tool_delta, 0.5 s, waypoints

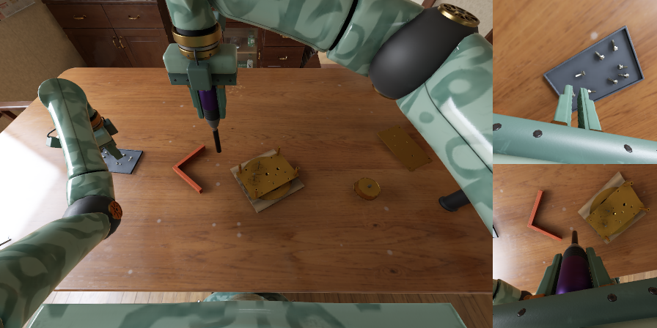R -72 262 317, 0 100 -1, 100 0 -1, 34. L -413 479 374, 1 100 0, -65 0 76, 10. Base. Head 0 55. Camera 533, 0 82 57, 100 0 0

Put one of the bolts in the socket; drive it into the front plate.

R499500499500500500466 L488496515499501448500 B500500500
